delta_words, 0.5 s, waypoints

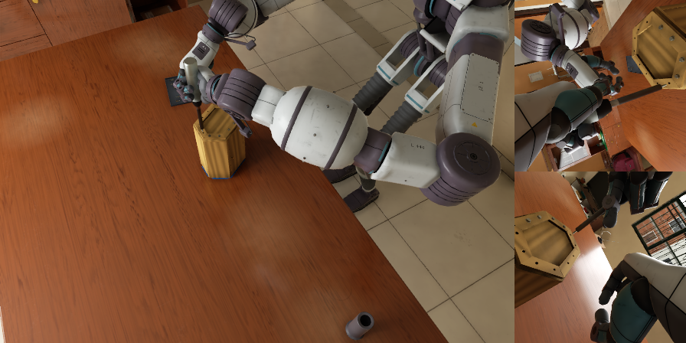R -201 797 822, -38 92 8, -51 -14 -85, 0, tips 24 43 133, 27 73 135, 9 54 93. L -213 668 663, -91 41 1, -6 -10 -99, 0, tips 84 -118 98, 31 -43 87, 7 -40 73. Base. Camera 1008, 0 83 55, 100 -1 0

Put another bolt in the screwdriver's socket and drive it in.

R down 2 near 4 tipaway 6 cw 1 tipright 5 close 1i500500500m500500500 L right 1 tipright 1t500500500i500499494m500495497 B499500500
